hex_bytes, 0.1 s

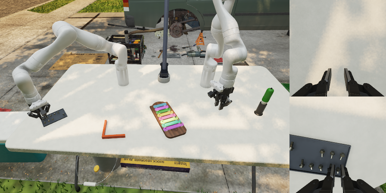R -669 749 764, -9 99 9, -67 0 -74, 12. L 415 679 755, -1 100 0, -33 0 95, 30. Camera 790, -2 62 78, 100 3 0

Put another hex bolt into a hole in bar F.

801801814800800800DB4800800800800800800A66
